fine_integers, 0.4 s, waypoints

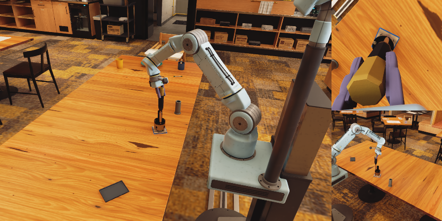R 507 -234 261, -33 18 -93, 47 88 0, 30. Base. Camera 219 992 881, 17 -85 -49, -97 -22 4
50658,-23363,26132,-6765,-26857,-1294,2973,0,0,0

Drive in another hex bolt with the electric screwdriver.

50649,-23346,24999,-6775,-26854,-1267,2029,0,0,1
